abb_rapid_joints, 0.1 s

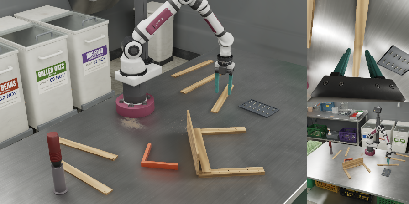R joints -54 42 103 -11 41 113, 240 330 39, -1 0 -100, 94 34 -1, 46. Camera 1293 -1259 952, -61 65 -45, 74 67 -3
MoveAbsJ [-54.0,42.0,102.7,-10.6,41.0,113.4], vmax, fine, tool0;
g_MoveTo 45.7;

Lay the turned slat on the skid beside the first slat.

MoveAbsJ [-54.0,42.3,102.7,-10.5,40.7,113.4], vmax, fine, tool0;
